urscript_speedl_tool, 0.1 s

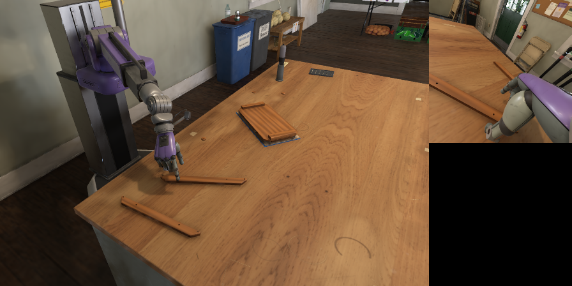R -136 638 749, 26 96 -1, -6 0 -100, 44, tips 15 4 122, 15 91 122, 6 37 87, -8 32 78, -18 33 70. Base. Camera 698, -1 58 82, 100 2 0

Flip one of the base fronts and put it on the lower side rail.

speedl(in_tool([-0.140, 0.000, 0.009, -0.02, 0.43, 0.03]), a=5)
rq_move(165)
set_thumb([0.000, 0.013, 0.000])
set_index([-0.009, -0.037, -0.004])
set_middle([0.000, 0.000, 0.000])
set_ring([0.000, 0.000, 0.000])
set_little([0.000, 0.000, 0.000])
set_base([0.000, 0.000, 0.00])
